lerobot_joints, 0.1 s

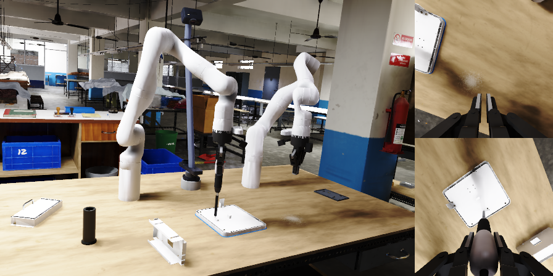R joints 25 21 -14 99 6 61 18, 403 -85 221, 1 0 -100, 87 -50 1, 34. L joints -41 30 -68 109 32 62 115, 420 287 201, 0 0 -100, -42 91 0, 8. Camera 1456 -725 551, -86 47 -18, 47 88 8
{"right_j1.pos": 25.3, "right_j2.pos": 20.8, "right_j3.pos": -14.2, "right_j4.pos": 98.6, "right_j5.pos": 6.3, "right_j6.pos": 60.9, "right_j7.pos": 18.3, "right_grip.pos": 40, "left_j1.pos": -40.8, "left_j2.pos": 30.0, "left_j3.pos": -67.7, "left_j4.pos": 109.4, "left_j5.pos": 31.6, "left_j6.pos": 62.3, "left_j7.pos": 115.0, "left_grip.pos": 9}

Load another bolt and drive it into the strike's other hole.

{"right_j1.pos": 25.0, "right_j2.pos": 20.5, "right_j3.pos": -14.2, "right_j4.pos": 98.8, "right_j5.pos": 6.2, "right_j6.pos": 61.0, "right_j7.pos": 18.6, "right_grip.pos": 0, "left_j1.pos": -40.8, "left_j2.pos": 30.0, "left_j3.pos": -67.7, "left_j4.pos": 109.4, "left_j5.pos": 31.6, "left_j6.pos": 62.3, "left_j7.pos": 115.0, "left_grip.pos": 11}
